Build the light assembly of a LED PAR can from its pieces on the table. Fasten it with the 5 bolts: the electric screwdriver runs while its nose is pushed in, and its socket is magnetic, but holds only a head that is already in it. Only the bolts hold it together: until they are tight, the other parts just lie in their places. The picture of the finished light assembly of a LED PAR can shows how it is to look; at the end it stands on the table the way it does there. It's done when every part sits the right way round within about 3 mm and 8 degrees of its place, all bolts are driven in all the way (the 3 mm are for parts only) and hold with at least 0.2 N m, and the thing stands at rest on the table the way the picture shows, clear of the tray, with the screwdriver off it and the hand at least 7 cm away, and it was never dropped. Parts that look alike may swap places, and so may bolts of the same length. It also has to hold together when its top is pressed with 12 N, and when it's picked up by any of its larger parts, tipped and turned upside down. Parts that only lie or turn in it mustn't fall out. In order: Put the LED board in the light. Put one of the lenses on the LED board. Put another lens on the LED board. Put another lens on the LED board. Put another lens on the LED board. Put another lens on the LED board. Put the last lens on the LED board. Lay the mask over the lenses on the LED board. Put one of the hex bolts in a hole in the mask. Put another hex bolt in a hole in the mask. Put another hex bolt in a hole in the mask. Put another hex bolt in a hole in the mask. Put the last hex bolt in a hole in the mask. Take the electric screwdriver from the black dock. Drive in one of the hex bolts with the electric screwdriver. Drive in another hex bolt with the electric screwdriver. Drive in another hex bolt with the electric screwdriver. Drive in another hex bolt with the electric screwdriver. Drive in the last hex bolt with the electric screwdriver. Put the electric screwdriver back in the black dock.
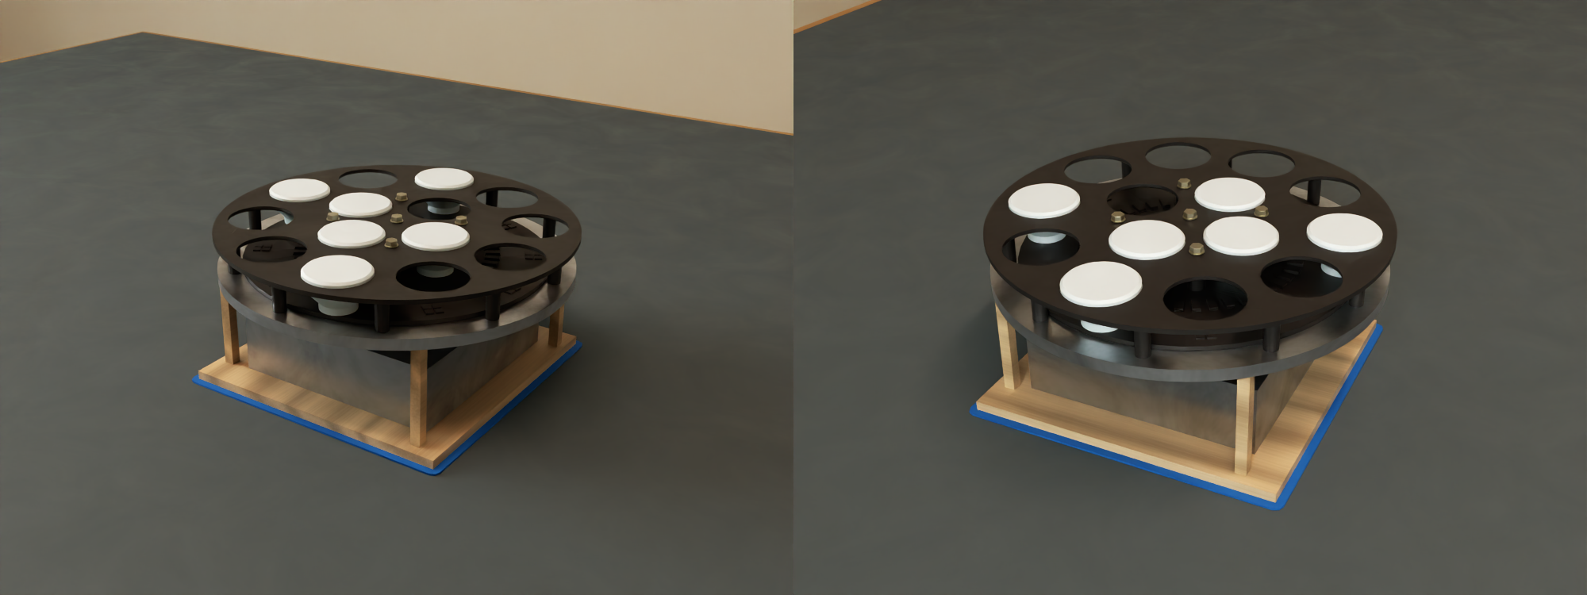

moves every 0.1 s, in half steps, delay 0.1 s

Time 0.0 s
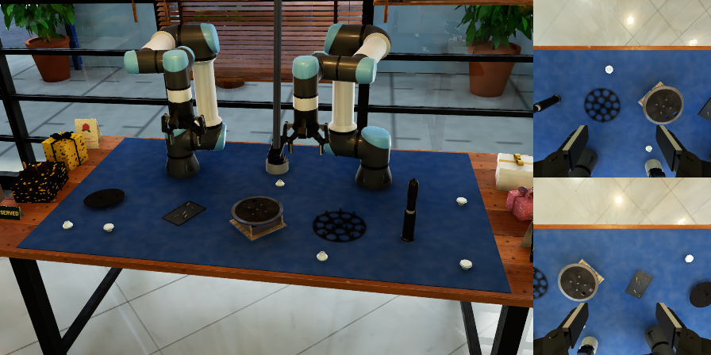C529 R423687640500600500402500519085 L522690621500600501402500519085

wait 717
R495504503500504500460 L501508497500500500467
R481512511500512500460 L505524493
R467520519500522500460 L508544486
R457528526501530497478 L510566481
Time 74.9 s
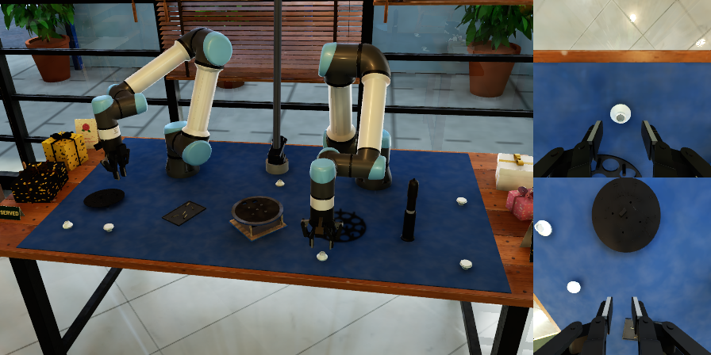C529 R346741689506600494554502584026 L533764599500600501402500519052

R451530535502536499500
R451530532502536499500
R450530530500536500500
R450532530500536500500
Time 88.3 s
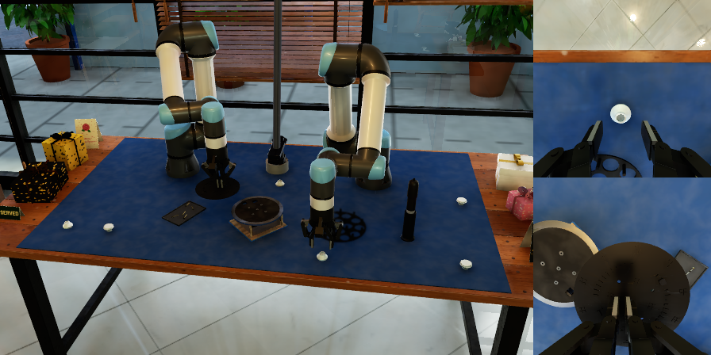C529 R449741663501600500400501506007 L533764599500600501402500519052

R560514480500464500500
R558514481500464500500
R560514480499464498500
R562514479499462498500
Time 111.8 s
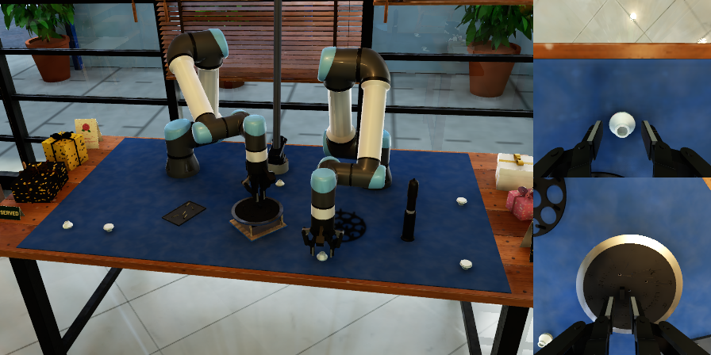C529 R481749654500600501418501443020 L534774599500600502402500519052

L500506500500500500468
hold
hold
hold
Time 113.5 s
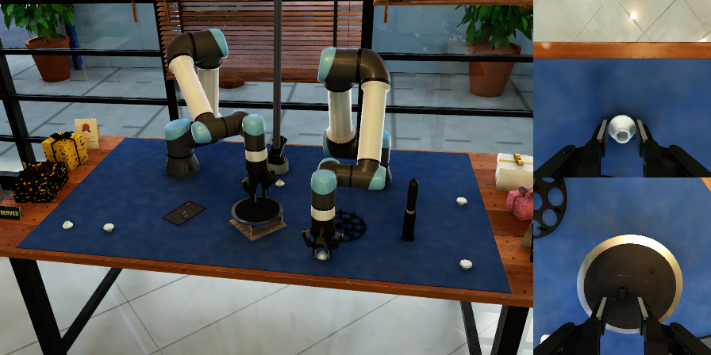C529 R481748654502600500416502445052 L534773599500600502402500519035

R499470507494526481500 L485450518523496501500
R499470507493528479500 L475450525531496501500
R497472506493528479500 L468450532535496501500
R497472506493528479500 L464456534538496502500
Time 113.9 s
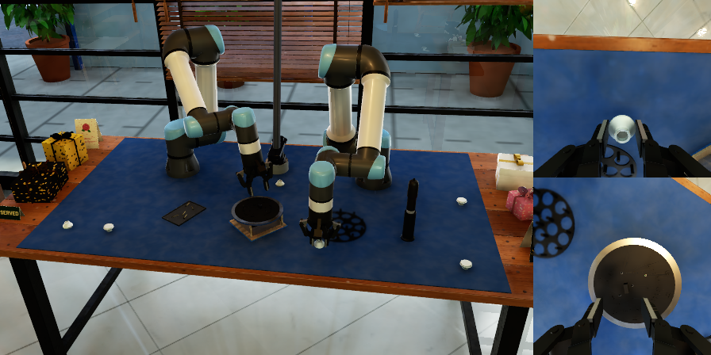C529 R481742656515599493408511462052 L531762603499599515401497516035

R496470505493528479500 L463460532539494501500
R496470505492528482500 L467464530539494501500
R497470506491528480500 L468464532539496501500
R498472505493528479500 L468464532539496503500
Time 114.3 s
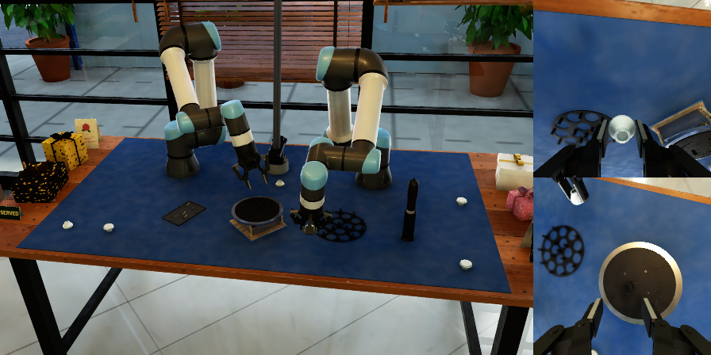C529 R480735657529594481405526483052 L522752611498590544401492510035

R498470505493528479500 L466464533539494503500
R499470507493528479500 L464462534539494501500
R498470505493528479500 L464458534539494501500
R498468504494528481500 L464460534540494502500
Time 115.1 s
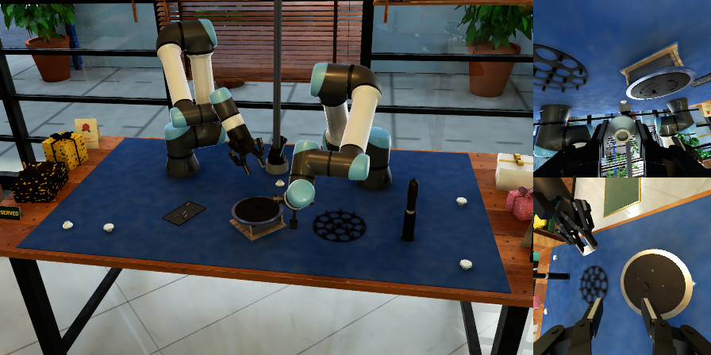C529 R479721660542579455418554518052 L507734625491554584401488497035

R498468504491528480500 L462460531540494502500
R496468505491528480500 L464460530539494501500
R497468506493528479500 L466458529539494501500
R497468506494528481500 L467458528539494501500
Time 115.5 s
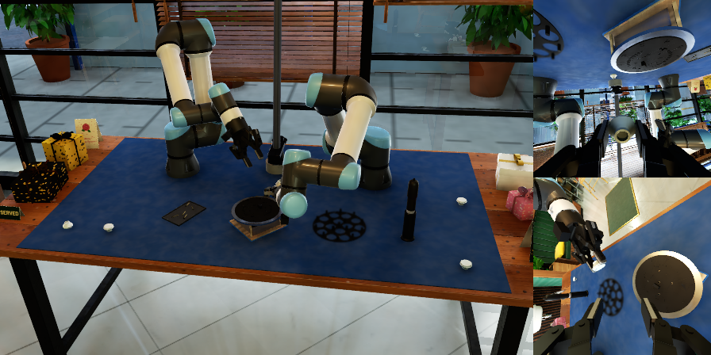C529 R478714661543569441433568530052 L499725632487529595401490490035

R496468505492528482500 L467458528540494502500
R496468505491528480500 L467460528540494502500
R494468506491528480500 L467462528539494501500
R495466507491528480500 L466462529539494501500
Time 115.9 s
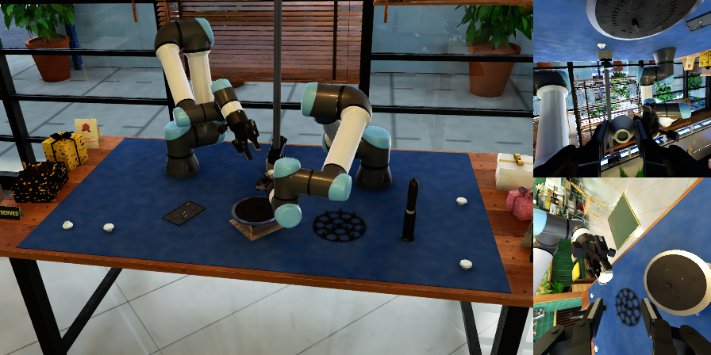C529 R477707662539558429452579539052 L492716638483502599402492483035

R494464506493528479500 L466462529538494502500
R496464505493528479500 L466464529538496502500
R495466503492528482500 L464466530538496502500
R496476500492528482500 L463466528538494502500
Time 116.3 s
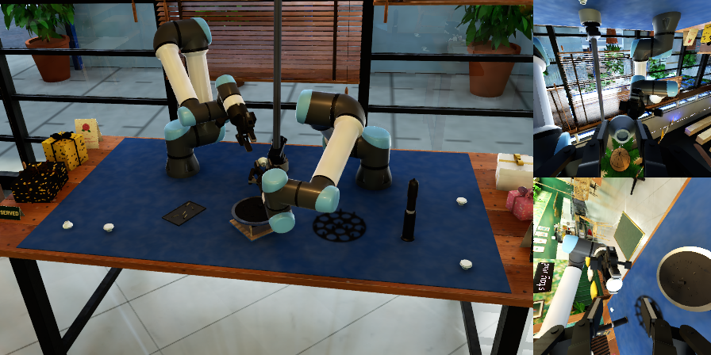C529 R476699664531548418474587542052 L485707644480476595402497479035

R498486497493524483500 L466464529533494502500
R501496490495516491500 L477474524523496501500
R503502485498508497500 L488486519
L494496510
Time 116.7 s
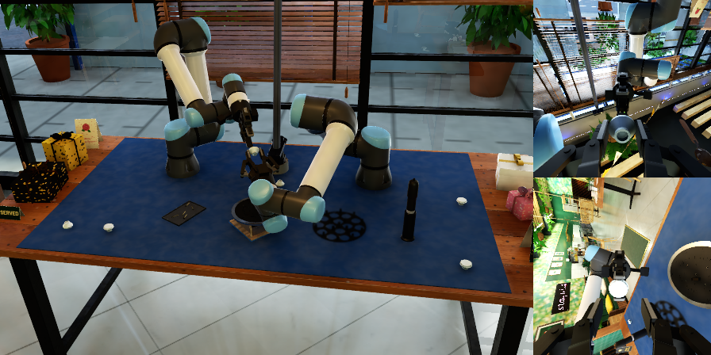C529 R476696663522543412489591541052 L479701650477458588403501475035

hold
L500500500
hold
hold
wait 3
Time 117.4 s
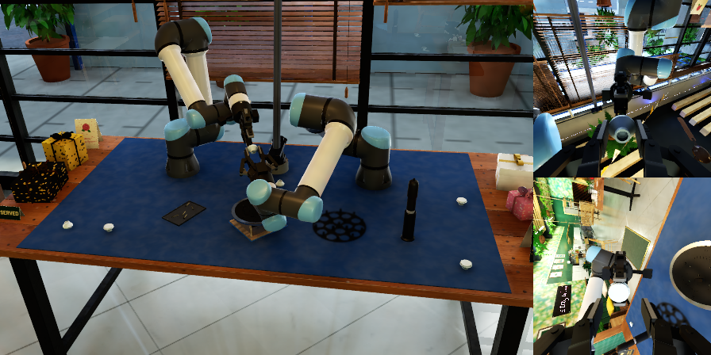C529 R476696662522542412490591541052 L478700650477457587403501475035

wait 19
R501500497
R502502487
R505506476498502501500
R505508472
R505508472498502501500
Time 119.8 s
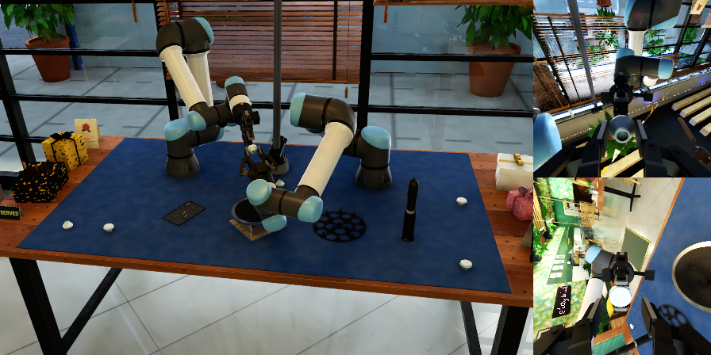C529 R477697657521542412489591541052 L478700650477457587403501475035

R504506475
R504508482
R502504492
R501502497500500500468
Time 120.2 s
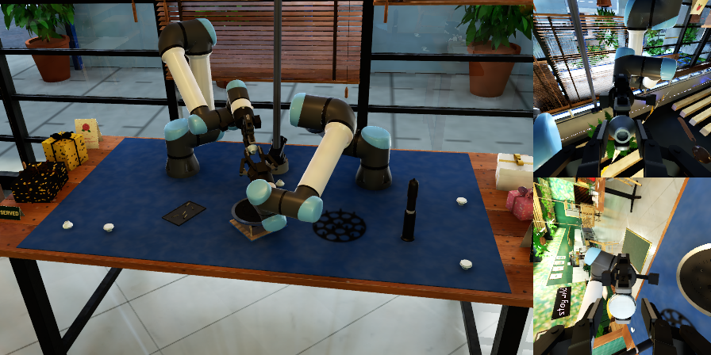C529 R477699654520542411489591540052 L478700650477457587403501475035

hold
hold
hold
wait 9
L500500500500500500514
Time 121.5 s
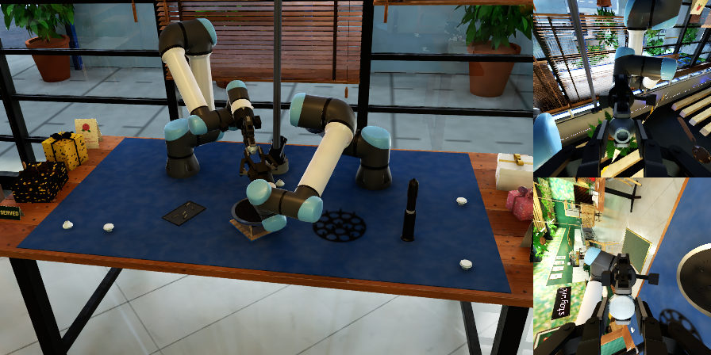C529 R477699653520542411489591540036 L478700650477457587403501475035

L500500500500500500513
hold
hold
R499500503502500499500 L503502494
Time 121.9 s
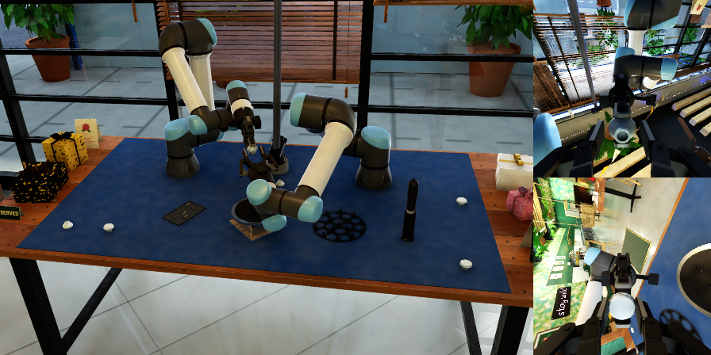C529 R477699653520542411489591540036 L478700650477457587403501475049

R496500514506502499500 L507508480
R495508519512506500500 L519516464497500499500
R496528514522510499500 L539524455488502500500
R498546508531512498500 L561530454479504500500
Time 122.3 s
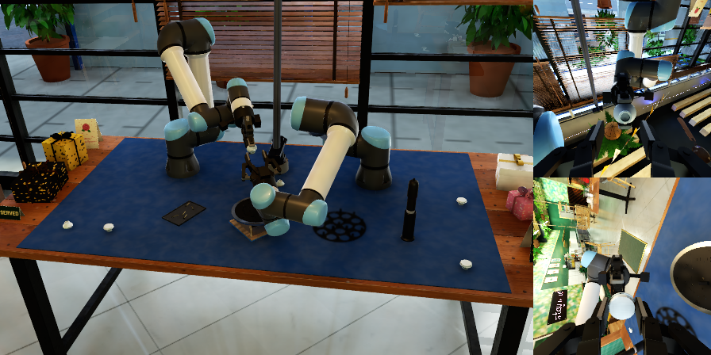C529 R477702656517550415492587549036 L483704644477461589403500475049

R498554504534512499500 L579530460472504500500
R498554501535512501500 L589530466469504499504
R498554501537514500500 L594532467468504500500
R500552504536514498500 L593534466467506498500
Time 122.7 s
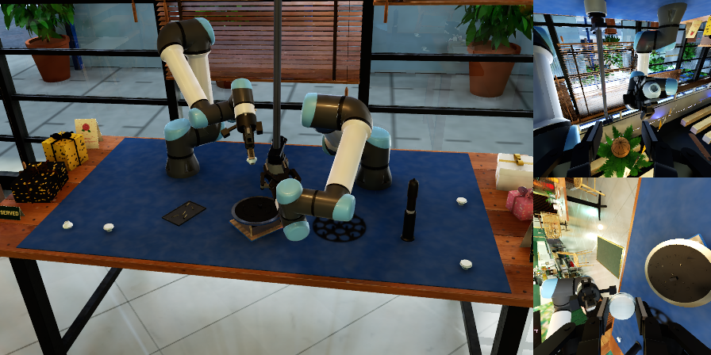C529 R476712656511567427497574568036 L499710636479477595403496478053

R499550507534512499500 L589532466467506498500
R498550508534512499500 L588530464465506499500
R498550505534514499500 L591528467465506499500
R500550504534514499500 L592528468465506499500
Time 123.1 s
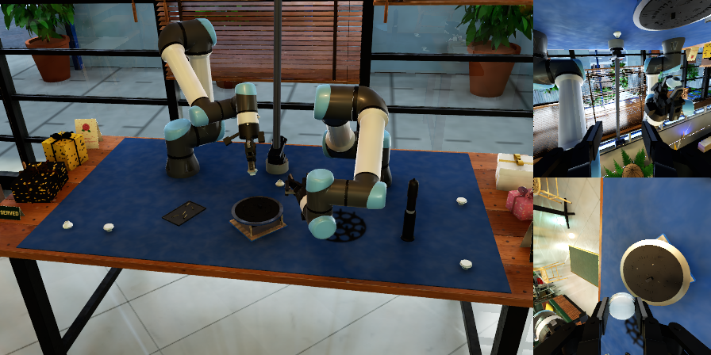C529 R476725658504586448507551586036 L522718628483504598402492483053

R498550505534512499500 L595532469467506498500
R497550506533512497500 L592532468467508498500
R498554504534514499500 L591532469465508499500
R501556502534512499500 L590530472465506499500
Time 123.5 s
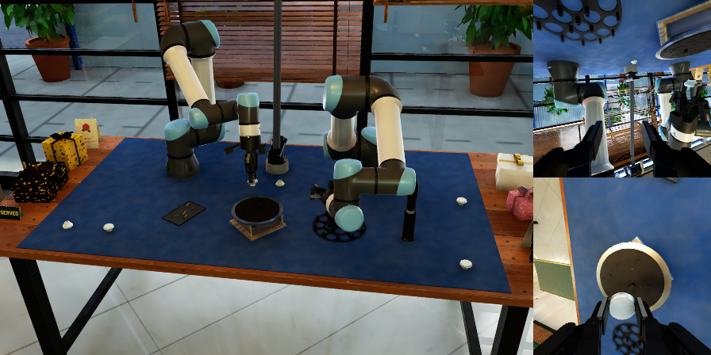C529 R476737659500596472516528595036 L542725621486528595401489489053

R501556502534512499500 L593530473467506498500
R501556502531512498500 L589528470467506498500
R499554503527510499500 L576524471471506498500
R499548503520508498500 L561520474477506499500
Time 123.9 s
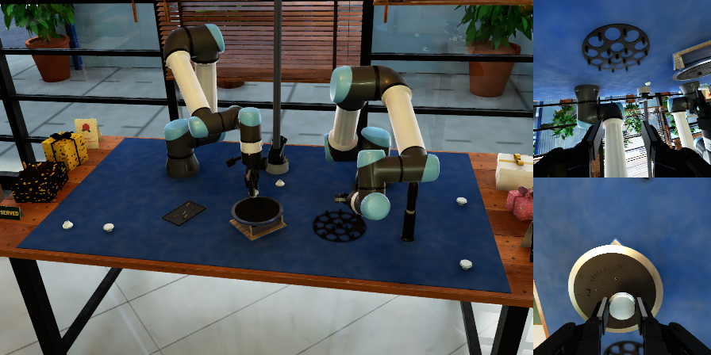C529 R476748659499600493524507597036 L559730616489546588401488494053

R500536500511504499500 L545516482483504498500
R501526502 L528508489488502500500
R498512501 L511502496
L502500499497502499500
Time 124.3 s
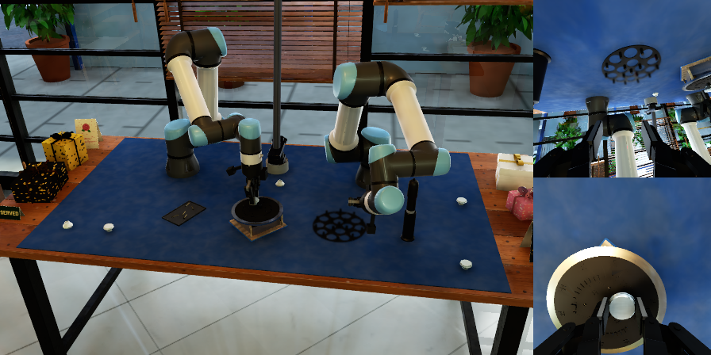C529 R476755660500600500527500596036 L568733612490556583401487497053

hold
hold
hold
R502500499 L500500500
hold
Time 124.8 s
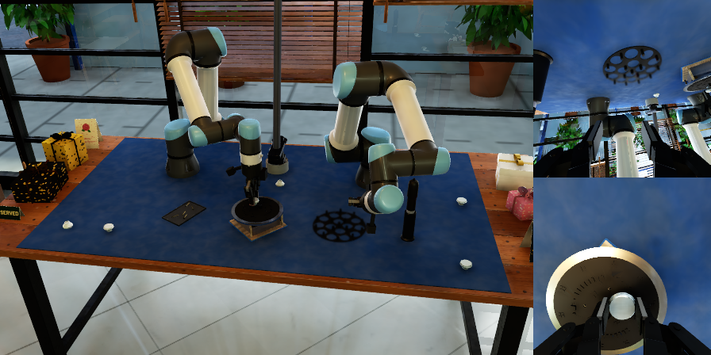C529 R476755660500600500527500596036 L568733612491556582401488498053

R500500500
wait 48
R501502502502500503500
hold
hold
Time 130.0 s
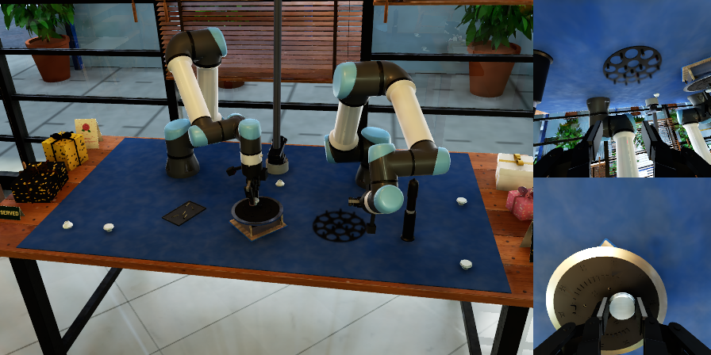C529 R476755660498600501527500596036 L568733612491556582401488498053

R500500500
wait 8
R502500499498500497500
R502500499497500495500
R500502500
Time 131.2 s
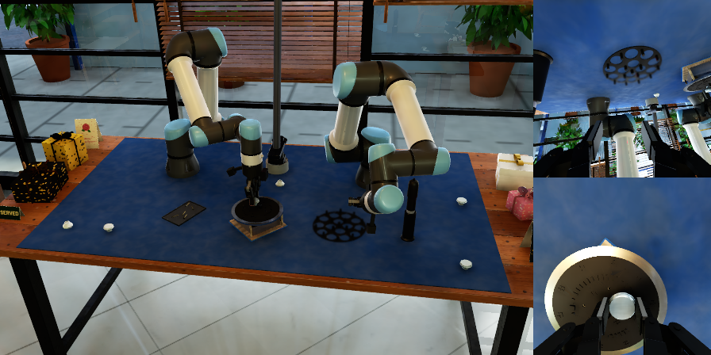C529 R476755660500600500527500596036 L568733612491556582401488498053

R500504500
R500506500
R500506500
R500500500
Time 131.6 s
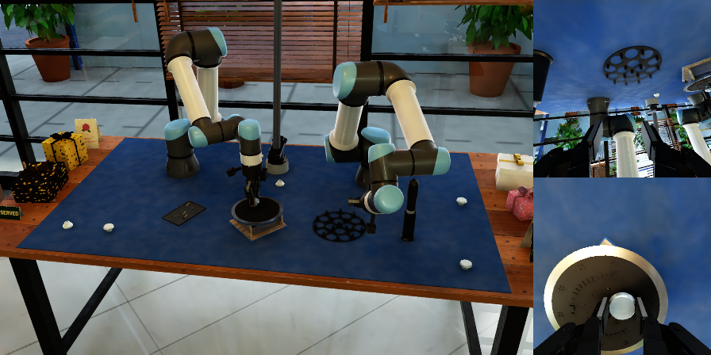C529 R476756660501600499527500596036 L568733612491556582401488498053

hold
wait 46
R500498500
R500496500
R500498500499500503500
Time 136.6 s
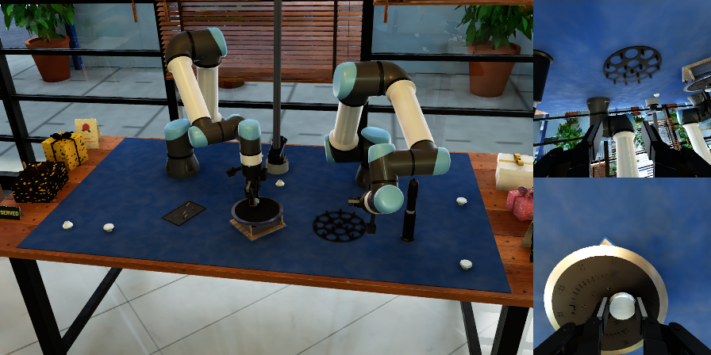C529 R476756660501600499527500596036 L568733612491556582401488498053

hold
R500504500
R500504500
R500504500
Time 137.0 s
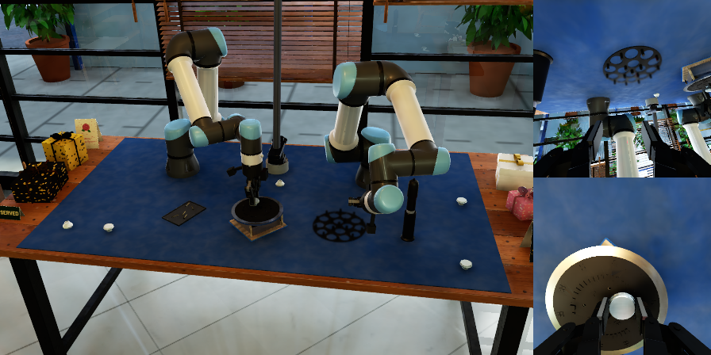C529 R476756660499600499527501596036 L568733612491556582401488498053

R500504500
R500506500
R500500500
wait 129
R500500500500500500514
R500500500500500500508
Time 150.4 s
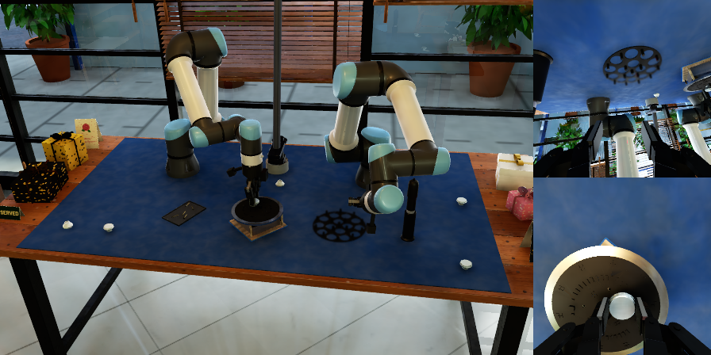C529 R476756660499600499527501596036 L568733612491556582401488498053

hold
hold
hold
R500488500 L510504497496500500500
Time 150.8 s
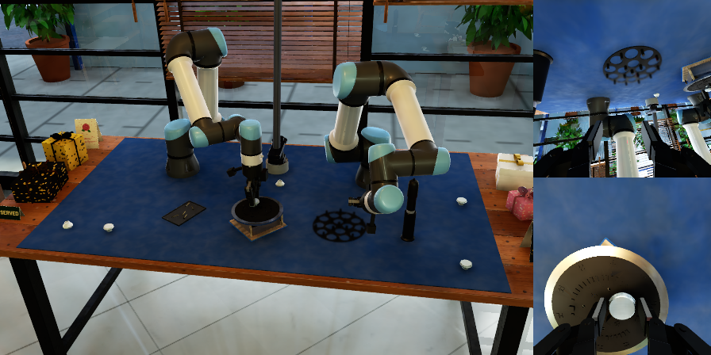C529 R476756660499600499527501596044 L568733612491556582401488498053

R500470500 L525508491491502500500
R485458497500494500500 L548514480484502500500
R460458495500484500500 L570522470476504498500
R434470493500476500500 L582528465471504498500
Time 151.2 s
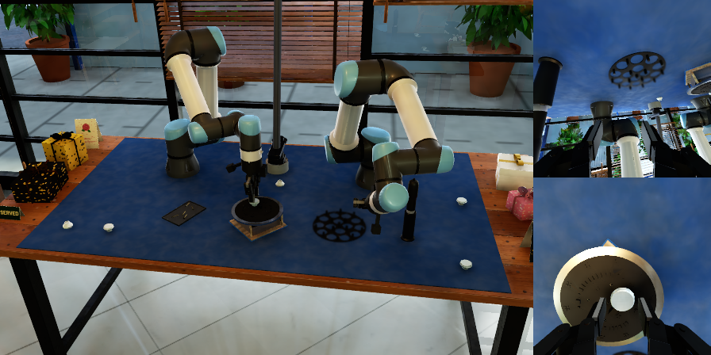C529 R474749659500600499523501597044 L576736609492563577401488500053

R415492495501472502509 L586530465469504499500
R404504492501468502500 L589528466467504498500
R398510491501466502500 L588526464467506498500
R398512491501466502500 L587524462467506498500
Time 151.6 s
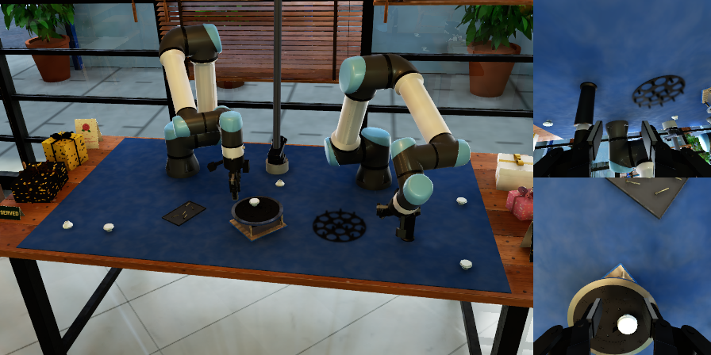C529 R457747658500600499504501600053 L592742602494577564401488504053

R399512493501466502500 L588524464467504498500
R402512493501466502500 L588524464467504498500
R402512493499466503500 L585528463467506498500
R400512494499466503500 L585528463466506496500
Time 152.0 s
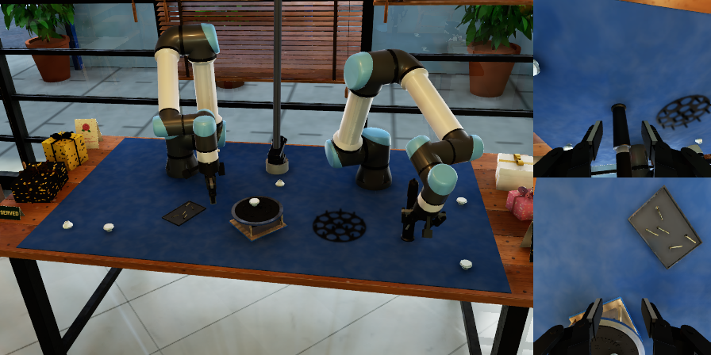C529 R433750656500600499475501597053 L613748593496591542401490511053

R397512496501464502500 L588530461466504496500
R400512494501464502500 L589530463467504498500
R401512492499466503500 L589532466467506498500
R408510492499470503500 L580530471469506497500
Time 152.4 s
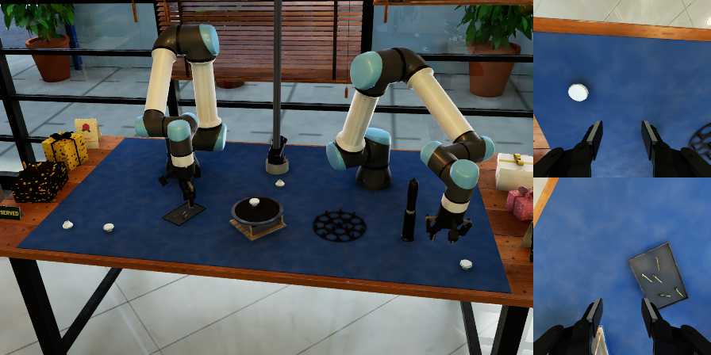C529 R414753655500600500453501588053 L630754586497598522401494515053

R420508497501474502500 L569530475474504499500
R438506496501480502500 L549526481481502499500
R456504495499486503500 L529526490489500497500
R475504496499490503500 L513518495494500497500
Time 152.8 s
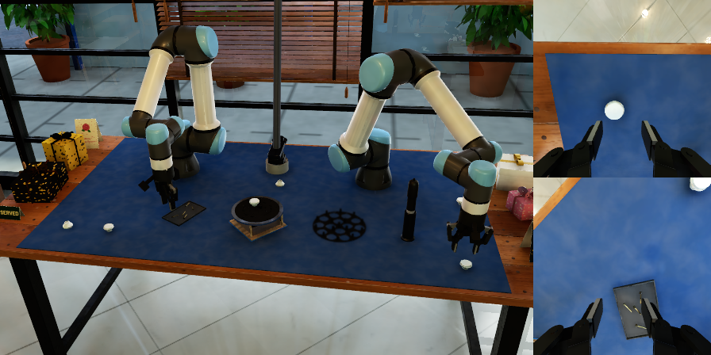C529 R395754654501600499435501576053 L646761580498600503402498519053

hold
hold
hold
hold
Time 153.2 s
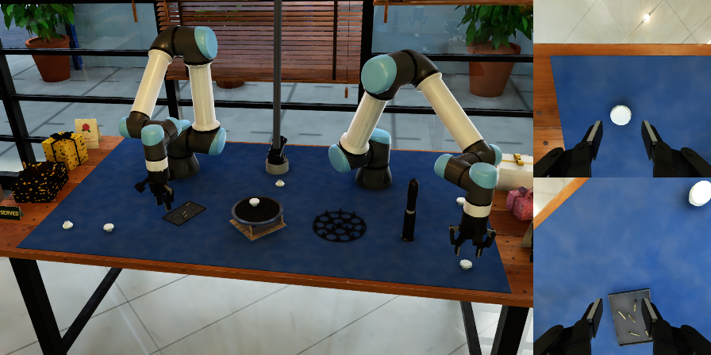C529 R393755654500600499433500574053 L647763580499600501402499519053

hold
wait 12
L500504500
L503518501
L504530502
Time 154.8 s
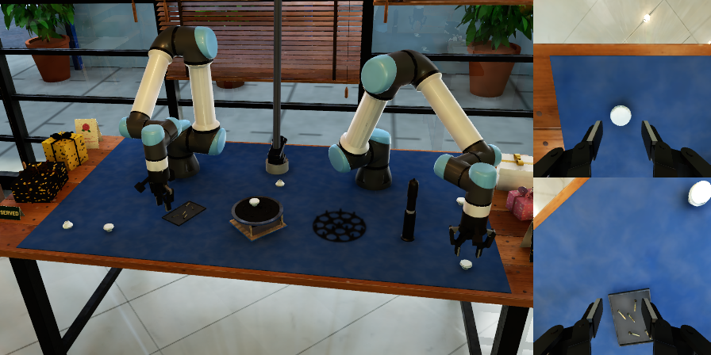C529 R393755654499600499433500574053 L647764580499600501402499519053

L505536504
L504534502498500501500
L501530502
L500520500
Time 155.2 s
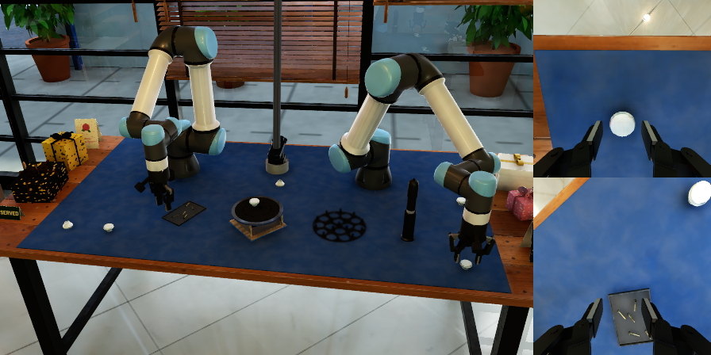C529 R393755654499600499433500574053 L648771581499600501402499519053

L500512500
L500504500500500500467
hold
hold
